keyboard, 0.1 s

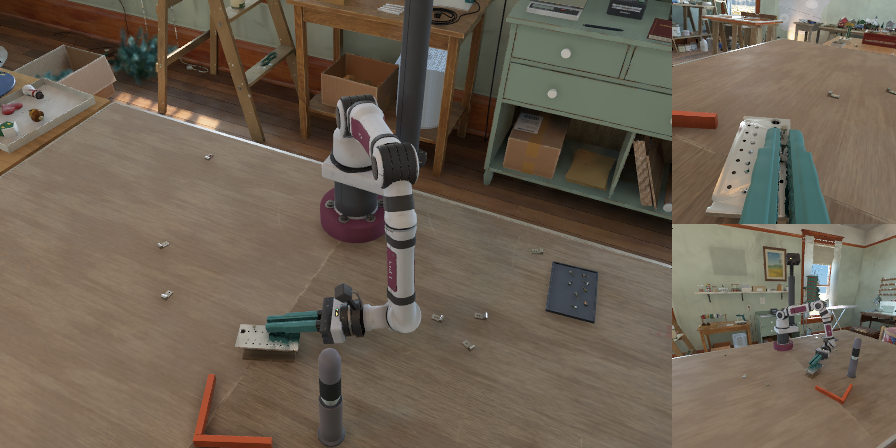R -126 898 722, -98 19 8, 8 1 100, 6. Camera 1718, -1 67 75, 100 1 0

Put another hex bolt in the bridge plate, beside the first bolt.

> x6
